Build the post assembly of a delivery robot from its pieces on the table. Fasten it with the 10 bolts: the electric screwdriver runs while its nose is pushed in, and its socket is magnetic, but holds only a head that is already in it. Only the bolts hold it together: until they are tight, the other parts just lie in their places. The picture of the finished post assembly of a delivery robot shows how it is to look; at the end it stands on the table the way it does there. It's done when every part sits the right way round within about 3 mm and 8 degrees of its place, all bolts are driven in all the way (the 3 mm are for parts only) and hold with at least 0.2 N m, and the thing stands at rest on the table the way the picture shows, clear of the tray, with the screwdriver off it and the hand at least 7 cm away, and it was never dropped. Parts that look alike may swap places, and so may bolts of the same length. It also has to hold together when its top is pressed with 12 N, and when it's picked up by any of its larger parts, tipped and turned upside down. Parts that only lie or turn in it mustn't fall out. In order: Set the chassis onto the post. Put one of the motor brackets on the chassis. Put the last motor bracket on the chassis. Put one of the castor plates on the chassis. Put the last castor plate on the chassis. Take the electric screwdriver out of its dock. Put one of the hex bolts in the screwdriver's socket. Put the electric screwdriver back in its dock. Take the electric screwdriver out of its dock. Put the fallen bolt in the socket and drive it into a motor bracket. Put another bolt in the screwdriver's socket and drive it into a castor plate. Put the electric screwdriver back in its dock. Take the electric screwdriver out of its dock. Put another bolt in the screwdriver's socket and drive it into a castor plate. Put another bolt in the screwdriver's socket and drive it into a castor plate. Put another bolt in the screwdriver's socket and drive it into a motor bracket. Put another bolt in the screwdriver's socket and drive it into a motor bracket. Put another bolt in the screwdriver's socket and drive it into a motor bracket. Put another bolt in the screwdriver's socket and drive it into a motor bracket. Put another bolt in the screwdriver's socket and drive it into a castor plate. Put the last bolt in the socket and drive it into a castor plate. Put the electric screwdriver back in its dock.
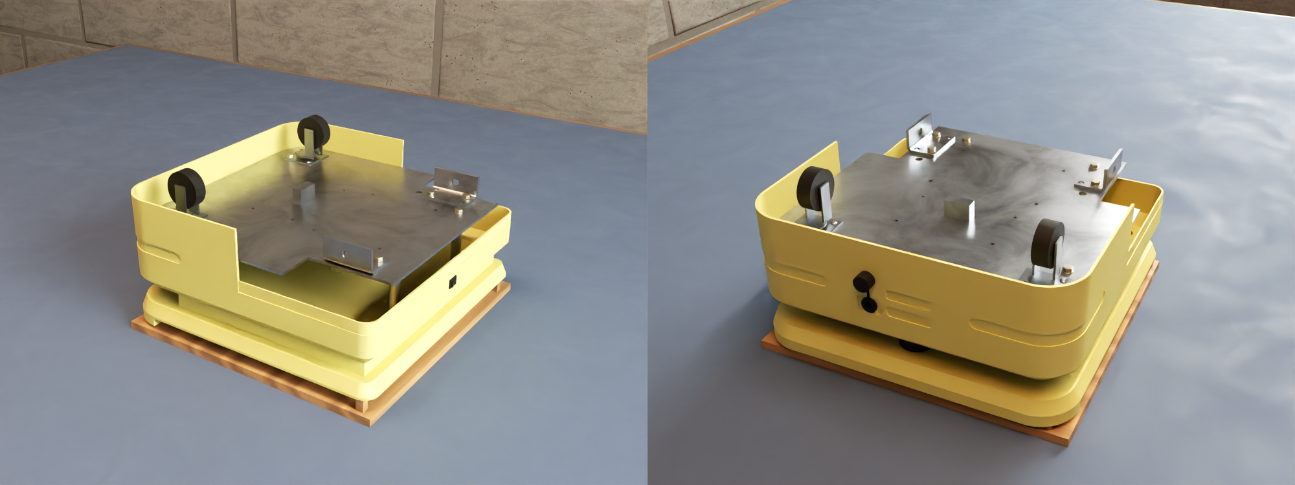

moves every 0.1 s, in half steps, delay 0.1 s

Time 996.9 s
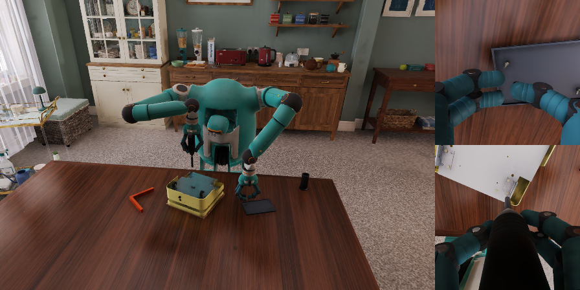C527 R469673571498600501400498502021t500481646i512522646m488517646e397627576 L537720531500600500600500505005t500511629i512489631m488489631e582603548

hold
Lt500502500i500499500m500499500
L494500501501500502500t500510501i500490500m500490500
L484498504500500504500t500518500i500482500m500482500e509508500
L472494507500500509500t500521503i500476506m500476506e515514499
L460490509500500513500t500519510i500475515m500475515
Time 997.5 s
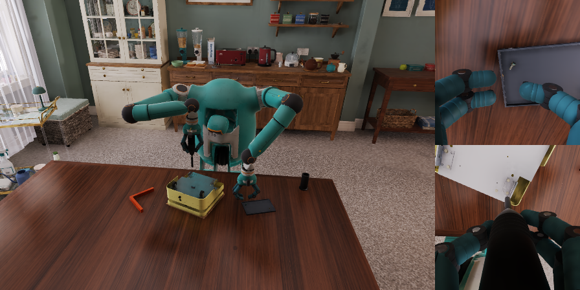C527 R469673571498600501400498502021t500481646i512522646m488517646e397627576 L535719531498600500600502505030t500524630i512477631m488477632e582604548

L452490511499500516500t500519515i500484513m500484513
L449490510499500516500
L462506508499502512500i500496503m500496503
L479526504m500497501
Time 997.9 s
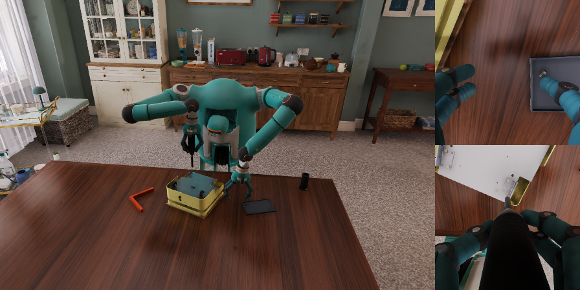C527 R469673571498600501400498502021t500481646i512522646m488517646e397627576 L524717533487599500599513505072t500546645i512457645m488457646e583606547

L494532501499500503500
L499528503
L501520502
L502514499
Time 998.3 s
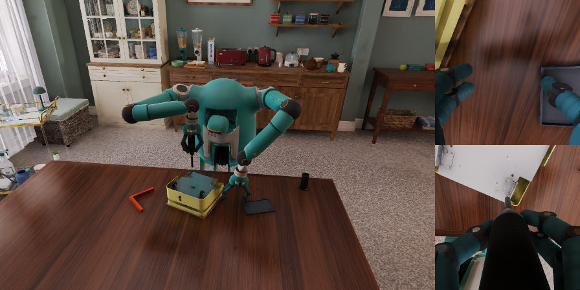C527 R469673571498600501400498502021t500481646i512522646m488517646e397627576 L523724534485599499599515504075t500547646i512454647m488454647e581611546

L504510498
L507506496
L511502495
L512502494t500501500
